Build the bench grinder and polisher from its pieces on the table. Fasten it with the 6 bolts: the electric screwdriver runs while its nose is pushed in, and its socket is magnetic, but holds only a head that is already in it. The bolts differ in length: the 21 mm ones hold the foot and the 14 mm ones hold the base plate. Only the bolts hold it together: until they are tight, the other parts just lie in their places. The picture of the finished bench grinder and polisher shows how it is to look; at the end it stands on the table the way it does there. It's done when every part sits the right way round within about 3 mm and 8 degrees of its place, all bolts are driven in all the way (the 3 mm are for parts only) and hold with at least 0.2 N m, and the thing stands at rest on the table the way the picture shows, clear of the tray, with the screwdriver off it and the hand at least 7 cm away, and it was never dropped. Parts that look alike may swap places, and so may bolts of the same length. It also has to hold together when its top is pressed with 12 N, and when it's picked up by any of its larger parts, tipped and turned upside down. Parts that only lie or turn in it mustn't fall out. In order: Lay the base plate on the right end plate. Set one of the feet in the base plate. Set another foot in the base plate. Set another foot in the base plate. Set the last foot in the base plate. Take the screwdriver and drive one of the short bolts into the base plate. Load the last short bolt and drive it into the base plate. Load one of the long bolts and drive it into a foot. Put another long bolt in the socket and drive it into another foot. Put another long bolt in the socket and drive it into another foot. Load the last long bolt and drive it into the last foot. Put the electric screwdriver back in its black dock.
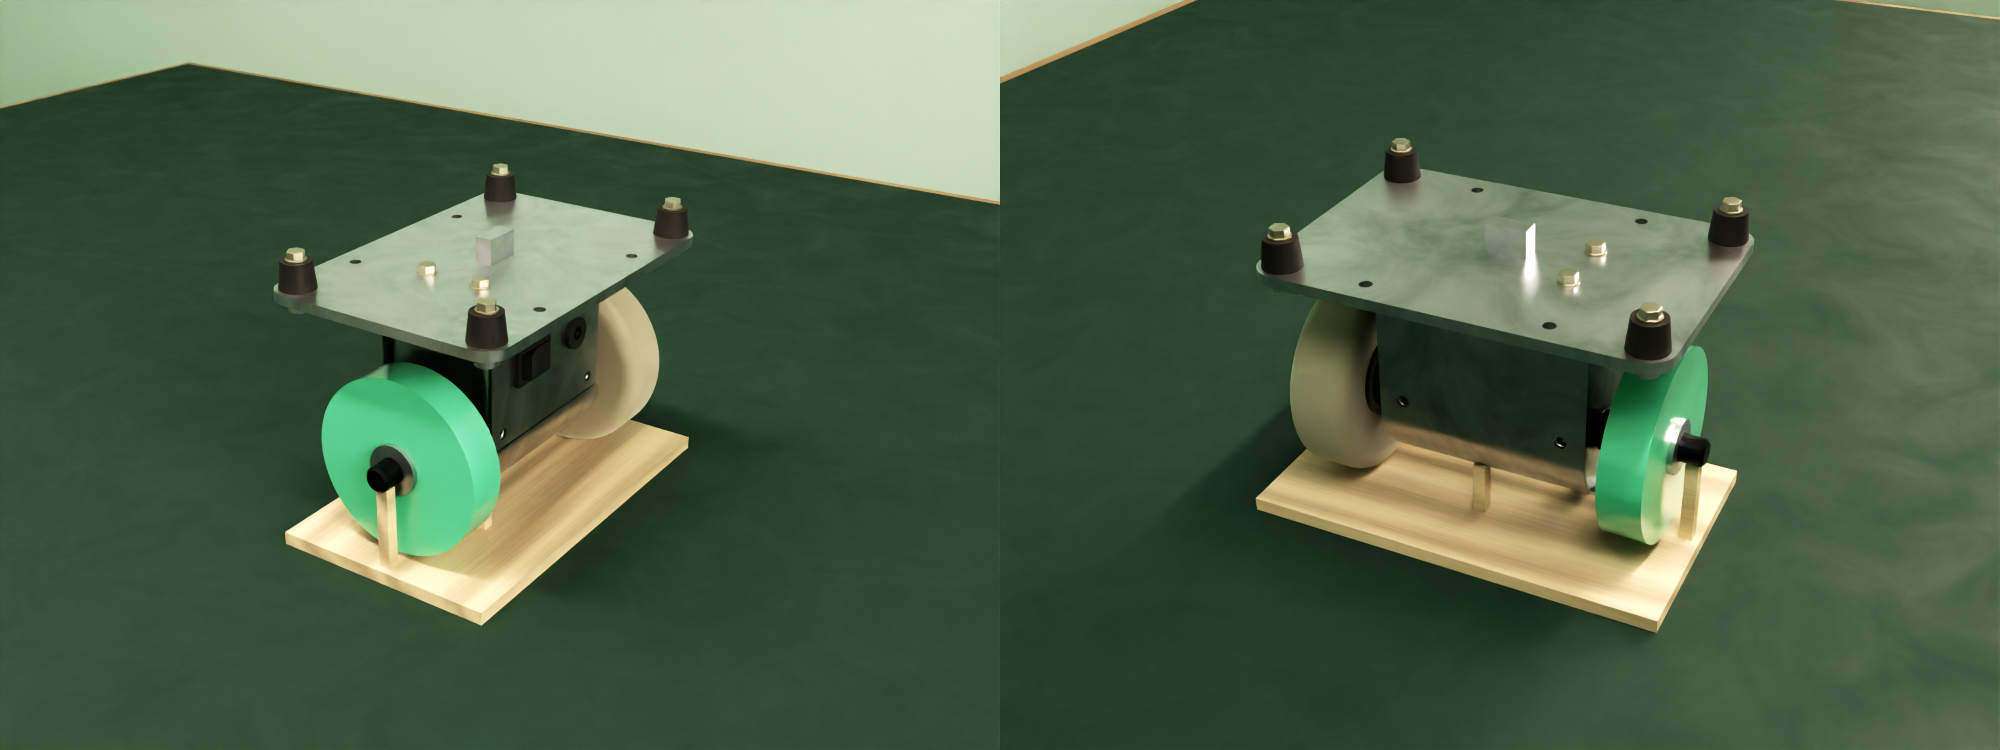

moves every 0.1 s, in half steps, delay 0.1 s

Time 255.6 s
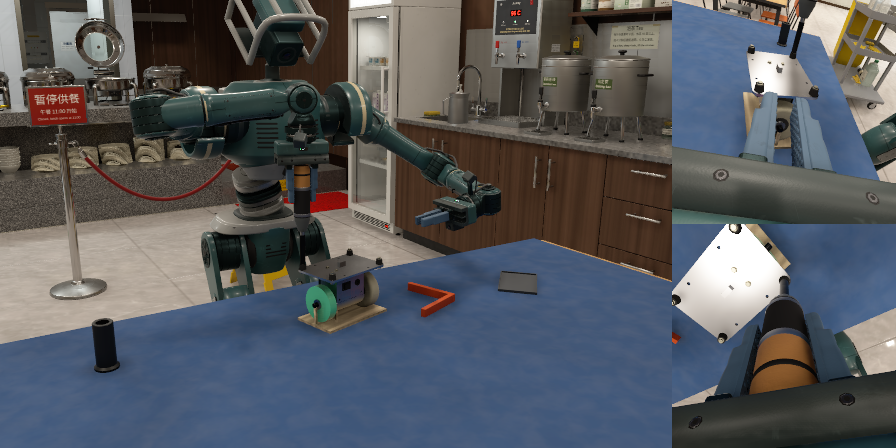C515 R482580591500600500403499474036e409532576 L550600622414512451451501587013e576585721

hold
hold
hold
R500510500
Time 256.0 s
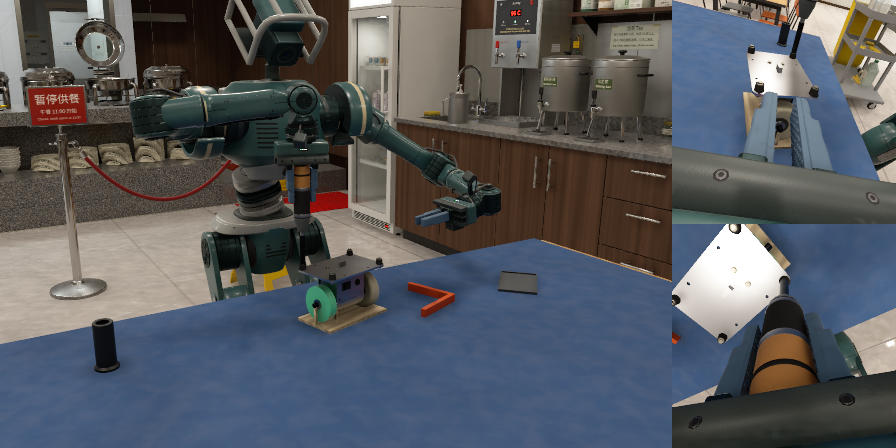C515 R482580591500600500403499474036e409533576 L550600622414512451451501587013e576585721

R500514500
R500510500
hold
hold
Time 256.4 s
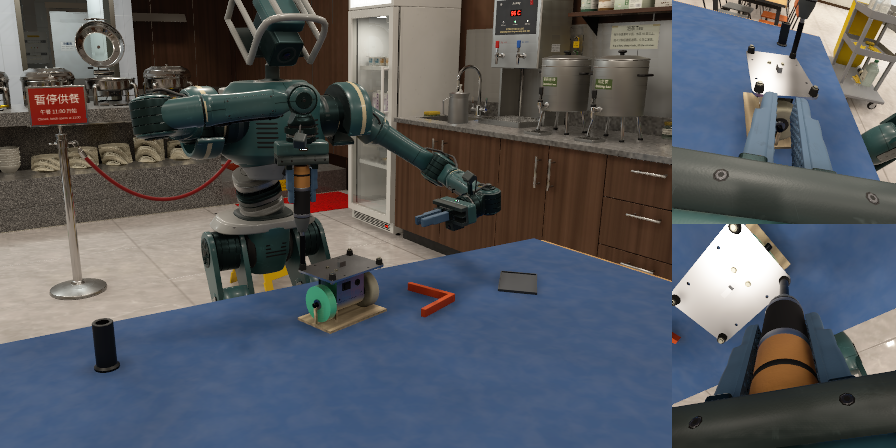C515 R482580591500600500403500474036e409533576 L550600622414512451451501587013e576585721

hold
hold
hold
hold
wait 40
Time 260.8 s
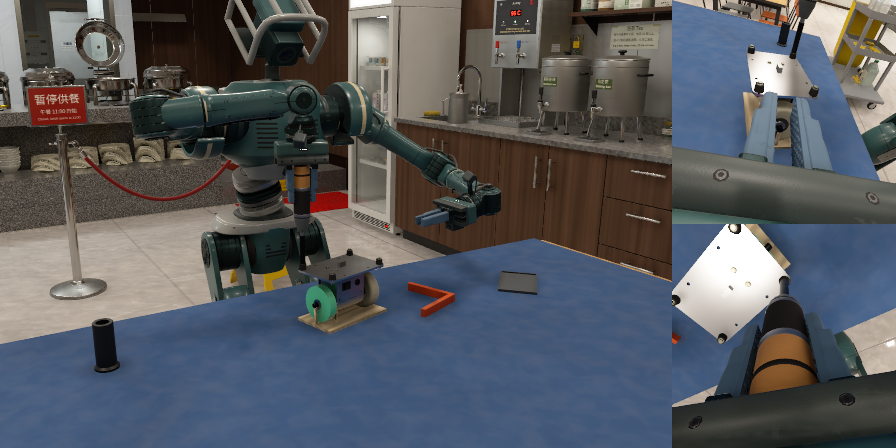C515 R482580591500600500403500474036e409533576 L550600622414512451451501587013e576585721

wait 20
R500508500
R500506500
R500504500
R500498500
R499494499
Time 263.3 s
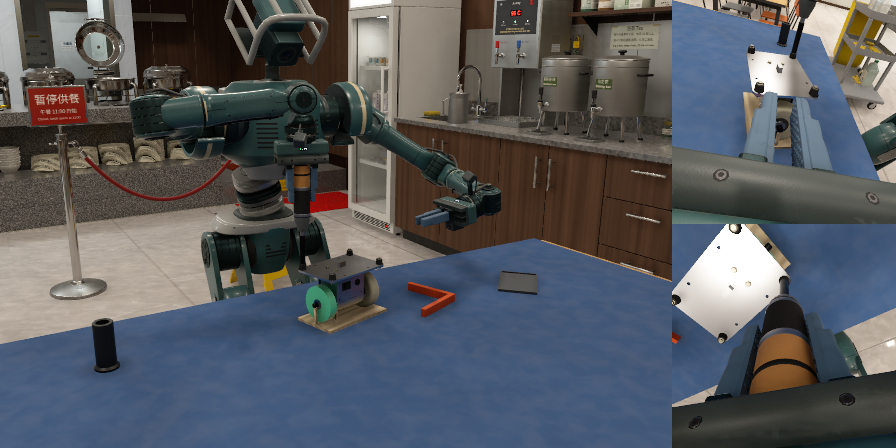C515 R482580591500600500403500474036e409532576 L550600622414512451451500587013e576585721

R496488496
R492480494
R478472487
R463474480
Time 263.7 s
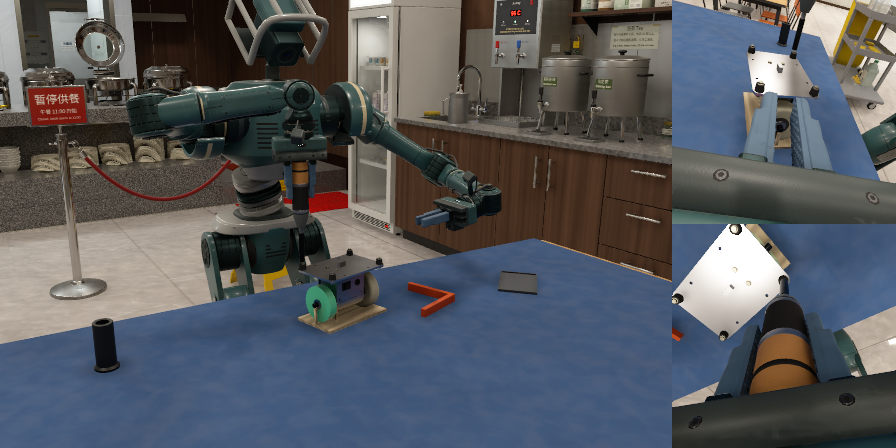C515 R480577590500600500403500475036e407532576 L550600622414512451451500587013e576585721

R448478469
R434482462
R423486456
R418488450
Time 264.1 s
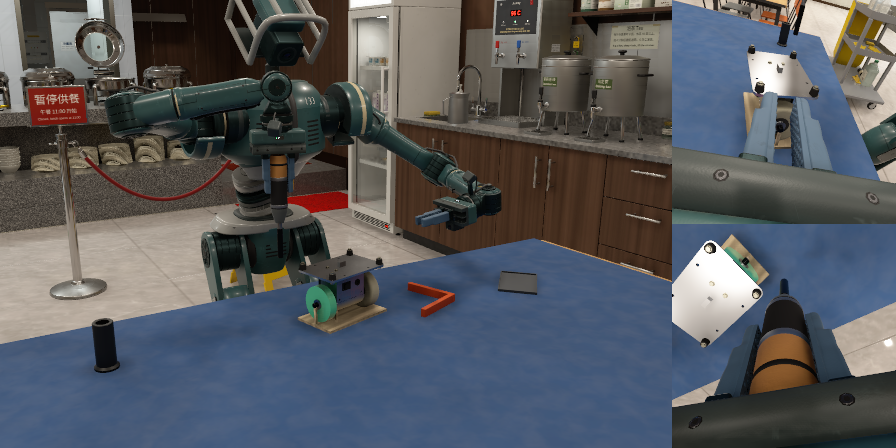C515 R468573583500600500403500475036e396531578 L550600622414512451451500587013e576585721

R416494449
R415498450
R415498450
R414496448
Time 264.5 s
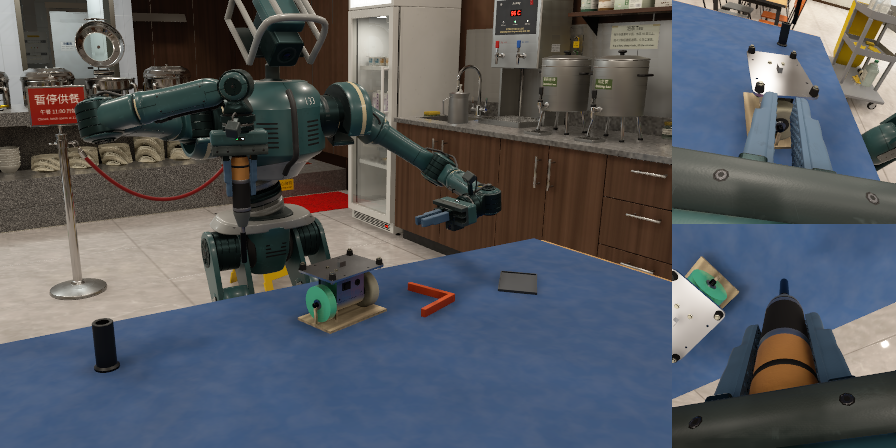C515 R449572571500600500403500474036e379534583 L550600622414512451451500587013e576585721

R414498448
R415502450e450506534
R415502450
R415500450
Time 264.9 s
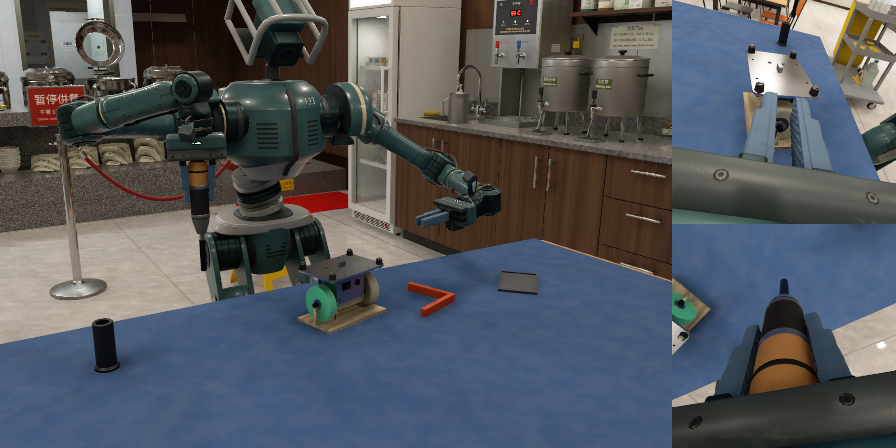C515 R430573559500600500403500474036e366537590 L550600622414512451451500587013e576586721

R416504451
R418506450
R416508449
R414512448
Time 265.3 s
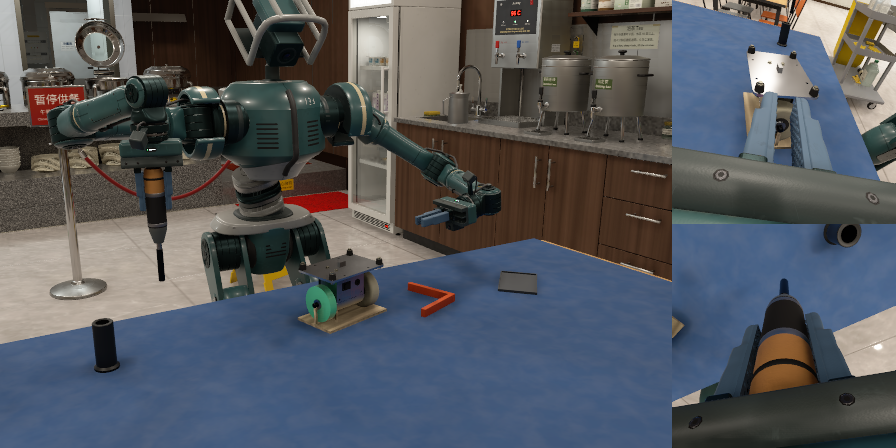C515 R412574548500600500403500474036e359539596 L550600622414512451451500587013e576586721

R416516451
R423518456
R440520463
R455522471
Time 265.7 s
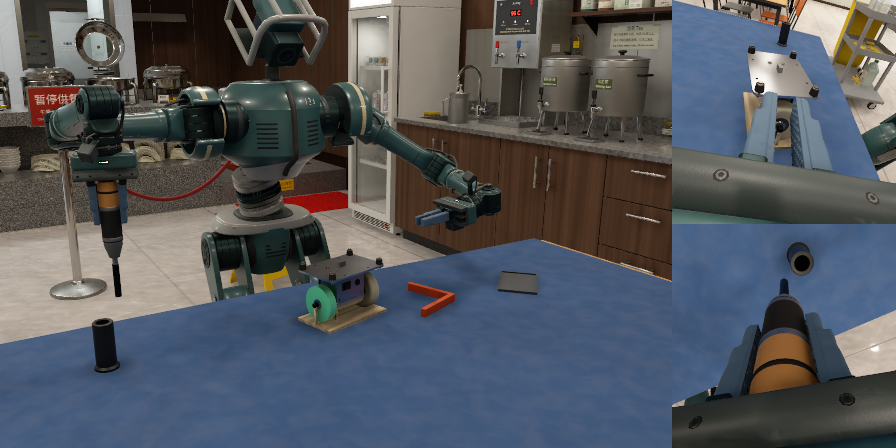C515 R394578537500600500403500475036e355541599 L550600622414513451451500587013e576586721

R473518481
R485512489
hold
hold
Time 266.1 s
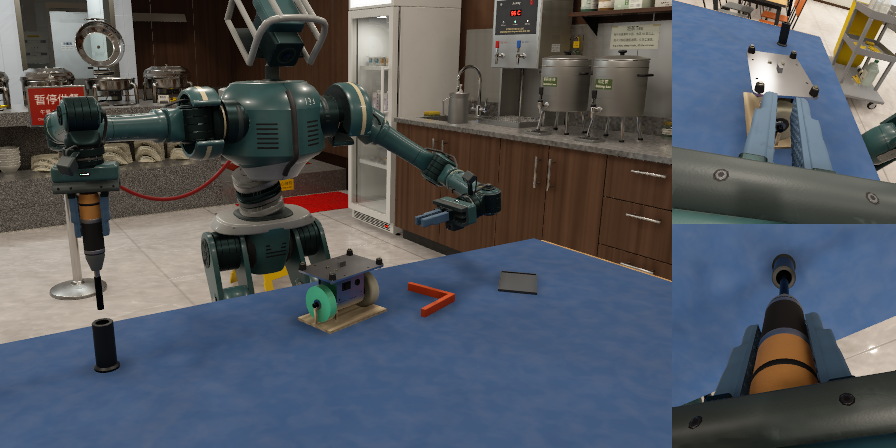C515 R388582534500600500403500474036e355542599 L550600622414513451451500587013e576586721

hold
R500498500
hold
R500500500
R501508501
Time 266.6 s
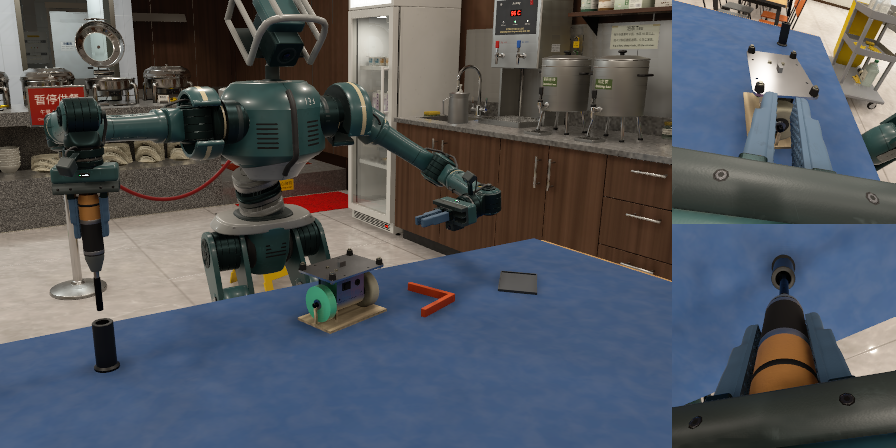C515 R388583533500600500403500474036e355542599 L550600622414513451451500587013e576586721

R501522501
R500538500
R500546500
R500550503
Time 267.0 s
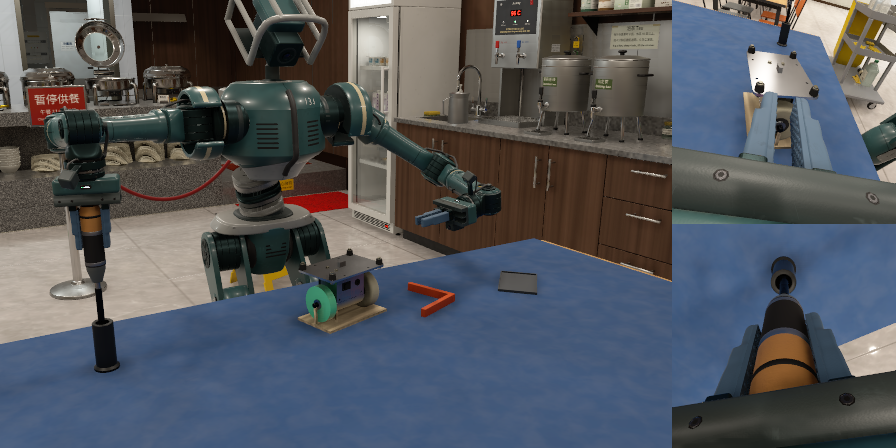C515 R388589533500600500403500475036e355543600 L550600622414513451451500587013e576586721

R500550503
R500550503e499500501
R501548501
R503544500
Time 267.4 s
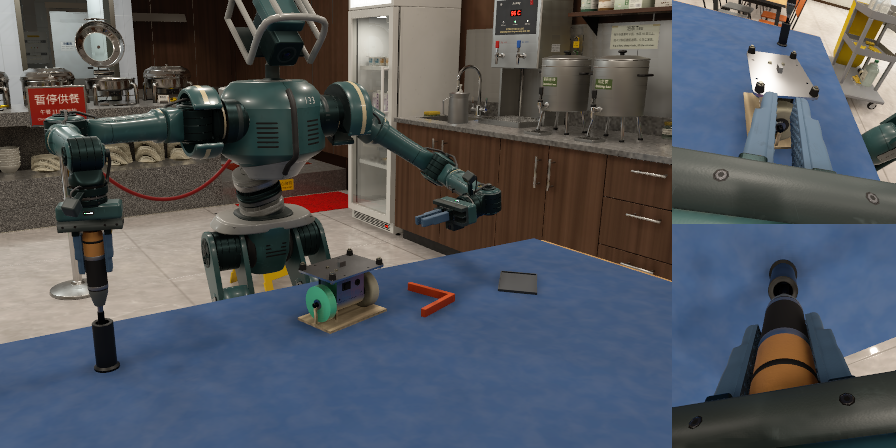C515 R388601534500600500403500475036e354544601 L550600622414513451451501587013e576585721

R503540500
R501528499
R500518497
R500508500
